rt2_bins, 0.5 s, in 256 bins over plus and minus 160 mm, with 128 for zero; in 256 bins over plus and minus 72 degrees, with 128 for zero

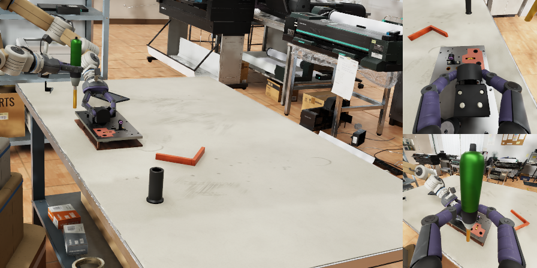R 450 -226 1029, 56 80 -22, 82 -57 0, 27, tips 0 -22 146, 0 21 146. L 518 -89 844, 35 -75 -56, -90 -43 1, 41, tips 0 28 146, 0 -29 146. Base. Camera 833 -2004 1457, 2 94 -33, 100 1 8

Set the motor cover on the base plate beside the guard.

0 128 128 128 128 128 128 231 128 128 128 128 128 128 128 128 121 128 128 128 203 128 128 128 128 128 128 128 128 128
